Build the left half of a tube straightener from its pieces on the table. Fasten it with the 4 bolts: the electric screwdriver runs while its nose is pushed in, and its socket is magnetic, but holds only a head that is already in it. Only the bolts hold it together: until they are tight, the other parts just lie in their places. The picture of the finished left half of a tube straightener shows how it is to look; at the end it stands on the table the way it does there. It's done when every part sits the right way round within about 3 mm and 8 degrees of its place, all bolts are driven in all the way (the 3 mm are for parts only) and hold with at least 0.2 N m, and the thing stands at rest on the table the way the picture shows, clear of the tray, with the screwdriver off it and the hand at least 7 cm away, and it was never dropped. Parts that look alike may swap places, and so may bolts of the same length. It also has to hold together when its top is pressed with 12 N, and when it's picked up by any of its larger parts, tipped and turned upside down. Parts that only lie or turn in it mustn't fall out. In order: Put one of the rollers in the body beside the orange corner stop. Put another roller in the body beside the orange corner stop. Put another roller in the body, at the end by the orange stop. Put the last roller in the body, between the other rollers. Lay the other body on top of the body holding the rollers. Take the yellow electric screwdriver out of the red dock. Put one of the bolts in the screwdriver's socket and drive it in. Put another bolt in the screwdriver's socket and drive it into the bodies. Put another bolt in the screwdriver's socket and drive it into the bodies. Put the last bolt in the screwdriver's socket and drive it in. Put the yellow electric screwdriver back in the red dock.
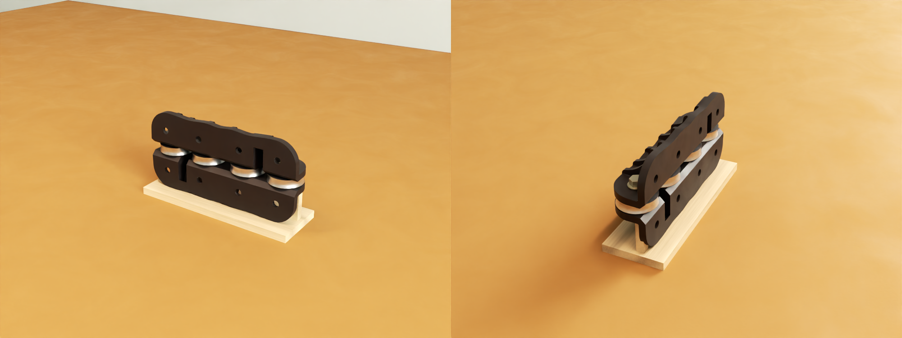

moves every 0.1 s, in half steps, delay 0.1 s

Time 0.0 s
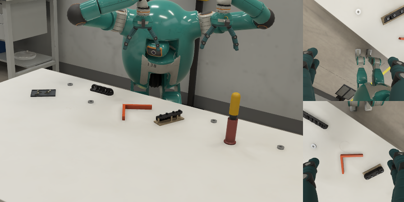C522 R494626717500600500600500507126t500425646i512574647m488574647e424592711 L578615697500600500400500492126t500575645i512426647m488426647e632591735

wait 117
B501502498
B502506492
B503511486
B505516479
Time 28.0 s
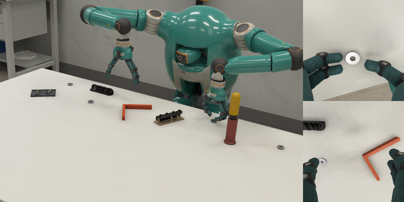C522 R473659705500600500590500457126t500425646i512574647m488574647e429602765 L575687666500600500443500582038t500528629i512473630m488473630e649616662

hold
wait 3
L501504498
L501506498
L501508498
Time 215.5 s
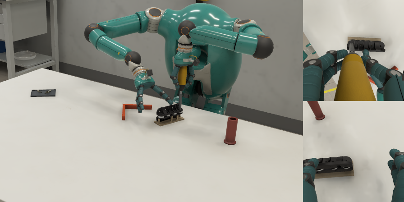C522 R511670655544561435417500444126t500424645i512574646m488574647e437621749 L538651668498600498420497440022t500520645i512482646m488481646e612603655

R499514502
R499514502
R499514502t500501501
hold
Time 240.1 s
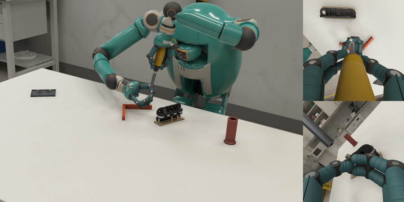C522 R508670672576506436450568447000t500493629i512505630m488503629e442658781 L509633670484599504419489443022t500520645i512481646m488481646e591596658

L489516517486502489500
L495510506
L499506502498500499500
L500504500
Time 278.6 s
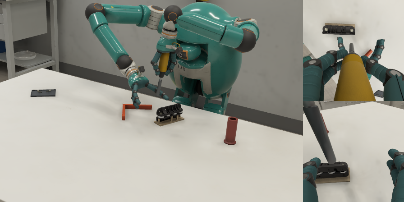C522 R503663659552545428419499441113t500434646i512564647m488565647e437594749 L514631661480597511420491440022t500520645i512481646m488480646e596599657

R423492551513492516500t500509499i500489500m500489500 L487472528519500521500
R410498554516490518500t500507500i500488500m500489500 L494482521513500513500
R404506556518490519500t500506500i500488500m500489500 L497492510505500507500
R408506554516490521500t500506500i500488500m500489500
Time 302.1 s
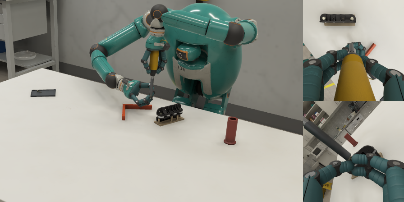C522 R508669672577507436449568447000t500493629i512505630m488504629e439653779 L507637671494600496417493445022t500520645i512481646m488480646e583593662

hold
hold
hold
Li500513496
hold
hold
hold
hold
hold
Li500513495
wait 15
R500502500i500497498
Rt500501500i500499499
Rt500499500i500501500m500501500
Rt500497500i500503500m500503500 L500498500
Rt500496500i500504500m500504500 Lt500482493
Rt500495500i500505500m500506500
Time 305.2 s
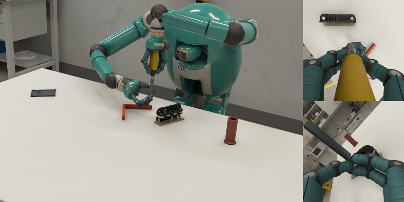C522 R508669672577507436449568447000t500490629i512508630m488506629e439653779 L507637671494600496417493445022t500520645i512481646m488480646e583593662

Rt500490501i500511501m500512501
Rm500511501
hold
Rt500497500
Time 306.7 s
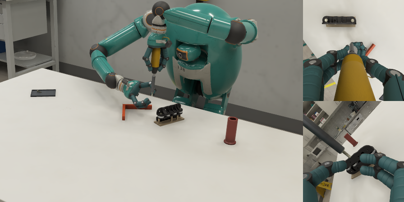C522 R508669672577507436449568447021t500480630i512519631m488518630e439653779 L511633668494600497418493444022t500520645i512481646m488480646e586591661

L555500454500496497500
L562510455501496496500
L554524462
L540534473501498498500
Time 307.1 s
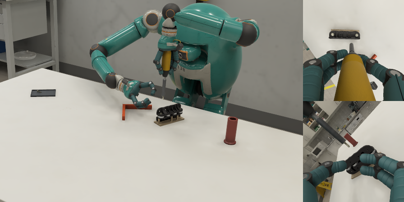C522 R508669672577507436449568447021t500480630i512519631m488518630e439653779 L522635660496600497419495442022t500520645i512481646m488480646e597593657

L520540488
L507536498
L500524503
L500514500
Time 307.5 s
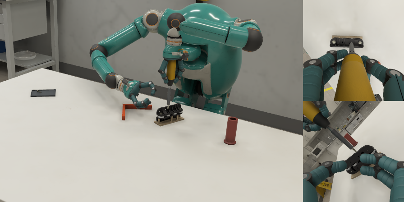C522 R508669672577507436449568447021t500480630i512519631m488518630e439653779 L525643658497600497419496441022t500520645i512481646m488480646e601597656

L500506500
L499504502
hold
L499500502
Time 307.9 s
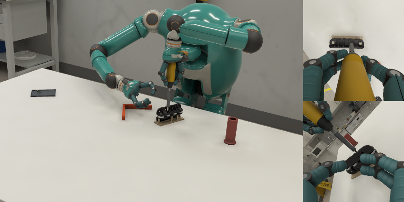C522 R508669672577507436449568447021t500480630i512519631m488518630e439653779 L525645658497600497419496441022t500520645i512481646m488480646e600598656

hold
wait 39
L499502502
L497504500
hold
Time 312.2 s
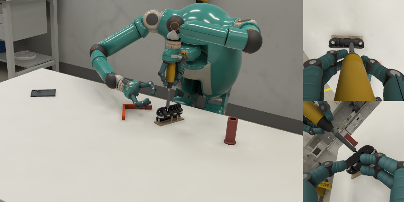C522 R508669672577507436449568447021t500480630i512519631m488518630e439653779 L524645658497600497419496441022t500520645i512481646m488480646e600599656

L500500500
L500502500
hold
hold
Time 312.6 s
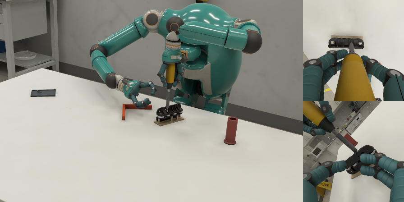C522 R508669672577507436449568447021t500480630i512519631m488518630e439653779 L524646658497600497419496441022t500520645i512481646m488480646e600599656

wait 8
L502500501498500499500
L502502501
L500504500
L500504500
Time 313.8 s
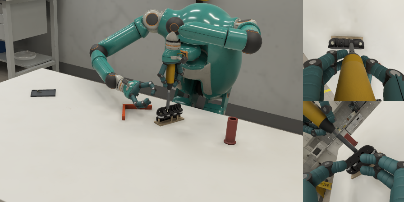C522 R508669672577507436449568447021t500480630i512519631m488518630e439653779 L524647658497600496419496441022t500520645i512481646m488480646e600599656

L499504502
L499506502t500481492m500515495
L500506500
L502504501
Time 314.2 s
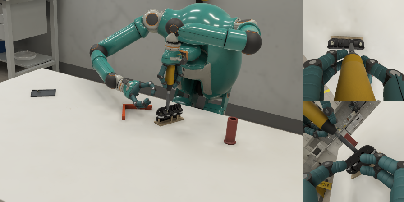C522 R508669672577507436449568447021t500480630i512519631m488518630e439653779 L524648658497600497419496441022t500520645i512481646m488480646e600600656

L502502501i500514495
L501504498
L501504498
hold
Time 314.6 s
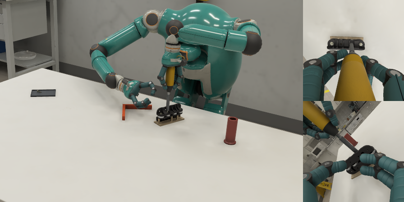C522 R508669672577507436449568447021t500480630i512519631m488518630e439653779 L524649658497600496419495442022t500520645i512482646m488480646e600600656

L500498500i500513495
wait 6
L500500500t500484494i500511496m500514496
L500506500t500487495i500509497m500512496
L500512500t500489496i500508498m500510497
L500514500t500490496i500507498m500509497
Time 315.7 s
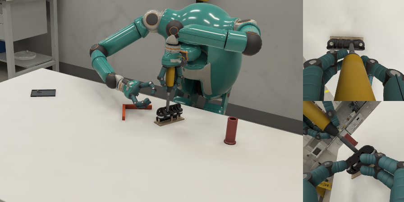C522 R508669672577507436449568447021t500480630i512519631m488518630e439653779 L524650658497600496419495441022t500520645i512481646m488480647e600601656

L500512500t500491497i500506498m500508497
L501512498
L501514498t500492497
Li500505498m500507498
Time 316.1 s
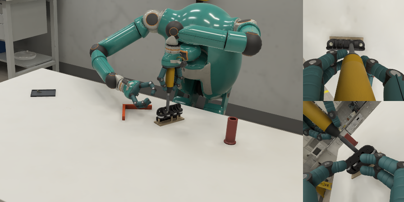C522 R508669672577507436449568447021t500480630i512519631m488518630e439653779 L524650658497600496419495442023t500520645i512481647m488480646e600601656

L500514500
hold
hold
L503516500t500493498
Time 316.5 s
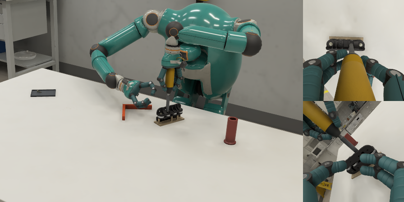C522 R508669672577507436449568447021t500480630i512519631m488518630e439653779 L524651658497600496419495441023t500520645i512481646m488480646e600601656

hold
hold
hold
hold
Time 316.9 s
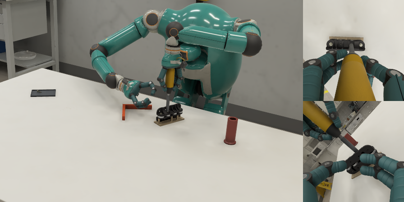C522 R508669672577507436449568447021t500480630i512519631m488518630e439653779 L524651658497600496419495441023t500520645i512481646m488480646e600601656

hold
Le498522499
L500514500t500491497i500506498m500508498
L500518500t500485494i500511496m500513496
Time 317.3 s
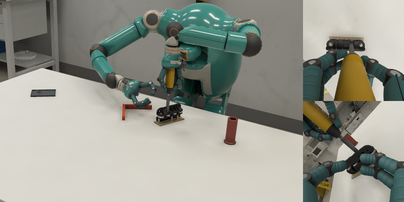C522 R508669672577507436449568447021t500480630i512519631m488518630e439653779 L524651658497600496419495441023t500520645i512481646m488480646e600604656

L500524500t500481492i500514495m500516494
L501528498
L501530498i500514495m500516495
L501532498
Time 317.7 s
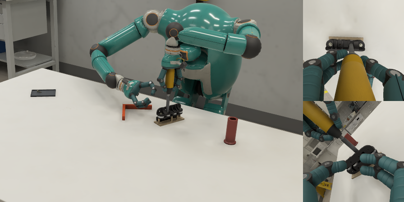C522 R508669672577507436449568447021t500480630i512519631m488518630e439653779 L524652658496600496419495441021t500519645i512481646m488480646e600604656

hold
L501534498
hold
hold
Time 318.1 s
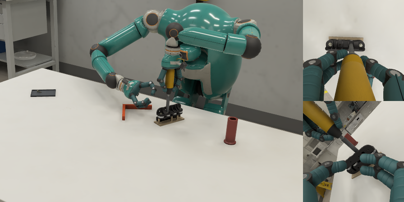C522 R508669672577507436449568447021t500480630i512519631m488518630e439653779 L524652658496600496419495441021t500519645i512481646m488480646e600604656

hold
L501534498
hold
hold
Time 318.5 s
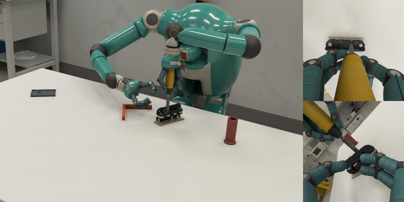C522 R508669672577507436449568447021t500480630i512519631m488518630e439653779 L524652658497600496419495441021t500519645i512481646m488480646e600604656

L501534498
hold
L501534498
hold
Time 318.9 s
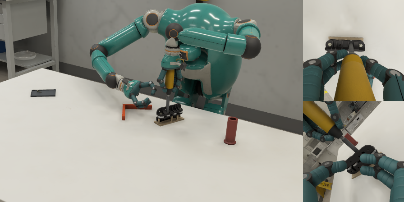C522 R508669672577507436449568447021t500480630i512519631m488518630e439653779 L524652658497600496419495441021t500519645i512481646m488480646e600604656

L501536498
L501534498501500498500
hold
hold
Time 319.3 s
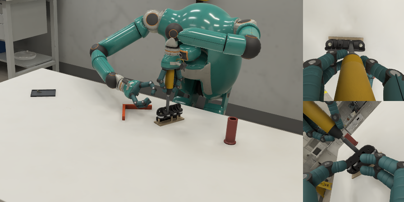C522 R508669672577507436449568447021t500480630i512519631m488518630e439653779 L524652658497600496419495441021t500519645i512481646m488480646e599604656

hold
hold
hold
Le503536500
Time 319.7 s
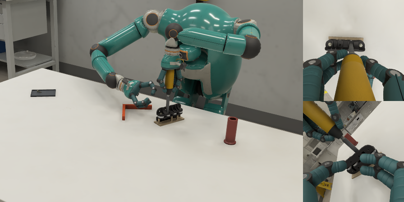C522 R508669672577507436449568447021t500480630i512519631m488518630e439653779 L524652658497600496419495441021t500519645i512481646m488480646e599604656

hold
hold
hold
hold
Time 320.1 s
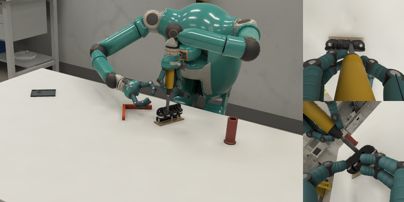C522 R508669672577507436449568447021t500480630i512519631m488518630e439653779 L524652658497600496419495441021t500519645i512481646m488480646e599607656

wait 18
Rt500496500i500504500m500504501
R501500493499500507500t500488500i500512500m500513501 L503530500
R503496490496502517500t500484506i500520510m500521510e490482490 L503526500
R506488479489504532500t500480514i500525515m500525515 L501524498
R509484473486504543500t500473514i500526513m500526513 L501522498
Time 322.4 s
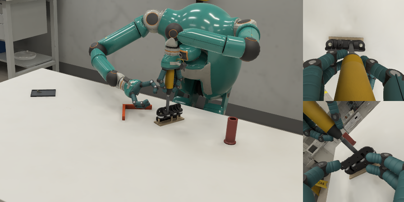C522 R509668670574514435440558445057t500464636i512538640m488538640e437649776 L524652658497600496419495441021t500519645i512481646m488480646e599607656

R507484475487502541500t500473509i500527506m500526506
R506488479491502534500t500471504i500527502m500526502
R507490482490502531500t500483502i500516501m500516501 L503520500
R508490483490502531500t500488499i500510499m500511499
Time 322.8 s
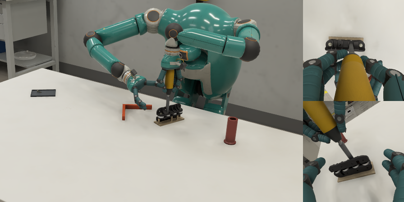C522 R511665665567527431427535442124t500430647i512571647m488570647e432630766 L524652658497600496419495441021t500519645i512481646m488480646e599607656

R508492483493504528500t500495499m500504500
R507492482493504525500e512380435
R504494483493502525500
R504496483494502526500i500501500
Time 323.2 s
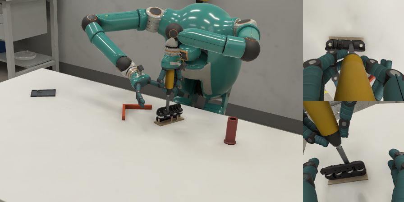C522 R512663662560535428420516442126t500425646i512573646m488574647e434607753 L524652658497600496419495441021t500519645i512481646m488480646e599606656

R505504478494502526500
R507508472494502523500
R506510477497502516500
R503510484
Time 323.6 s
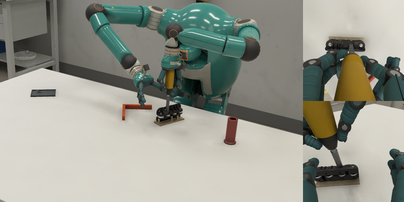C522 R513664657553541425418500443126t500425646i512574646m488574647e440595743 L524652658497600496419495441021t500519645i512481646m488480646e599607656

hold
R500504497500500500500
R500502497
hold
hold
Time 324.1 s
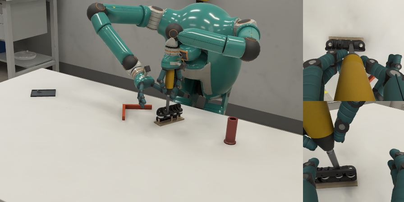C522 R513664656552541425418500443126t500425646i512574646m488574647e441595742 L524652658497600496419495441021t500519645i512481646m488480646e599607656

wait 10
L501516498
L503508500
R498506499 L503504500
R498512499 L504498498t500481492
R499518502 L501500498
R499522502 L501502498
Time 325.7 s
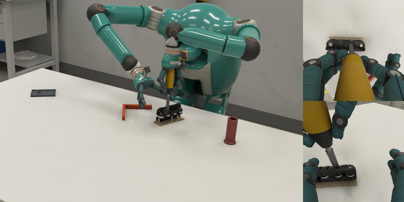C522 R513666656552541425418500443126t500425646i512574646m488574647e441597742 L524651658497600497419495441021t500520645i512482646m488480647e599606656

R498522499 L500502500
R500520497
R501516498
R502516501
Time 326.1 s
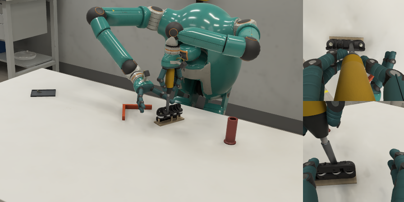C522 R513670656552541425418500443126t500425646i512574646m488574647e441601741 L524651658497600497419496441021t500520645i512482646m488480647e599606656

R499514502
R499512502
R499512502
hold
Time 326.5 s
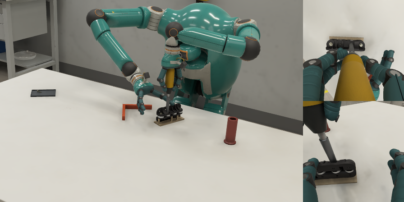C522 R513671656553540425418501443126t500424645i512574646m488574647e440602741 L524651658497600497419496441021t500520645i512482646m488480647e599606656

Rt500501500
Rt500502500
L501502498
Rt500502501
L501500498
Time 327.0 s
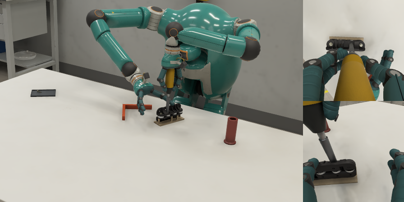C522 R513672656553540425418502443126t500424645i512574646m488574647e440603742 L524651658497600497419496441021t500520645i512482646m488480647e599606656

L500496500
L498488499
L498480499
L500470500
L501470498
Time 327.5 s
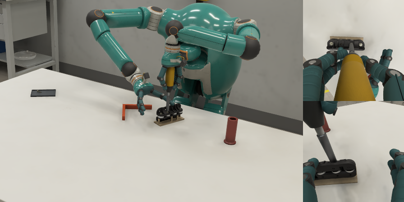C522 R513672656553540425418502443126t500424645i512574646m488574647e440603742 L524648658497600497419496441022t500520645i512482646m488480647e599604656

Rt500503501 L500474497
L500482497
L500488500
Rt500502502
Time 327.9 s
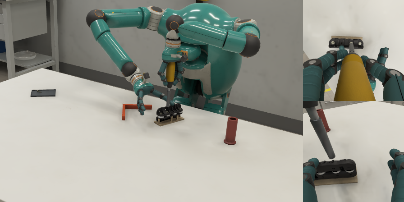C522 R513672656553540425418502443126t500425645i512574646m488574647e440603742 L524644658497600497419496441022t500520645i512482646m488480647e599602656

hold
hold
Rt500503501
hold
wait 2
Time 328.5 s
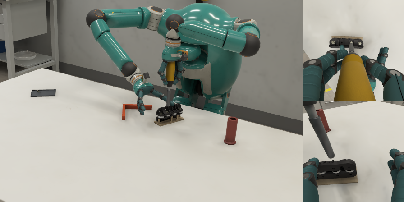C522 R513672656553540425418502443126t500425646i512574646m488574647e440603742 L524644658497600497419496441022t500520645i512482646m488480647e599602656

hold
Rt500503500
hold
hold
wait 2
